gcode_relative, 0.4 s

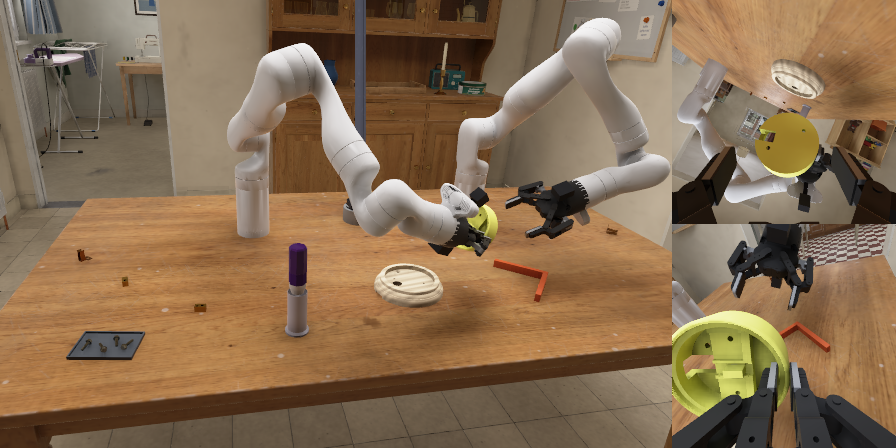R 509 130 164, -39 83 -40, 91 30 -27, 10. L 428 273 171, -6 -92 -39, 89 13 -43, 85. Camera 1357 -371 578, -90 20 -39, 20 98 4

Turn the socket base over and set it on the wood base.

T1 G91 G1 X-10.4 Y-13.7 Z-12.4 A-9.9 B-17.5 C24.7 S0.4
T2 G91 G1 X-29.8 Y34.2 Z22.4
